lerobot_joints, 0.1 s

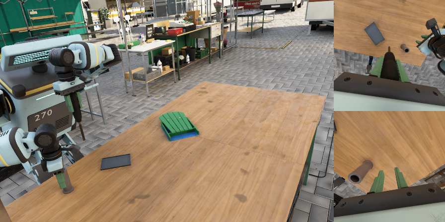R joints 102 46 -73 102 -100 97 -6, 515 -240 882, 0 0 -100, 87 -49 0, 30. L joints 143 2 -85 80 -67 100 82, 442 -62 1114, 0 0 -100, 0 -100 0, 31. Torso joints 389. Base. Camera 1319 -575 1484, -56 72 -41, 81 58 -9
{"right_j1.pos": 102.1, "right_j2.pos": 45.8, "right_j3.pos": -73.3, "right_j4.pos": 102.4, "right_j5.pos": -99.9, "right_j6.pos": 96.9, "right_j7.pos": -6.1, "right_grip.pos": 27, "left_j1.pos": 142.5, "left_j2.pos": 1.7, "left_j3.pos": -84.6, "left_j4.pos": 80.3, "left_j5.pos": -67.2, "left_j6.pos": 99.6, "left_j7.pos": 82.0, "left_grip.pos": 29, "t1.pos": 389.0, "forward.pos": 0.0, "left.pos": 0.0, "turn_left.pos": 0.0}

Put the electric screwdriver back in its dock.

{"right_j1.pos": 102.1, "right_j2.pos": 45.9, "right_j3.pos": -73.3, "right_j4.pos": 102.4, "right_j5.pos": -99.9, "right_j6.pos": 96.9, "right_j7.pos": -6.1, "right_grip.pos": 27, "left_j1.pos": 142.6, "left_j2.pos": 1.8, "left_j3.pos": -84.5, "left_j4.pos": 80.3, "left_j5.pos": -67.2, "left_j6.pos": 99.6, "left_j7.pos": 82.0, "left_grip.pos": 0, "t1.pos": 389.1, "forward.pos": -3.4, "left.pos": -29.3, "turn_left.pos": 0.0}
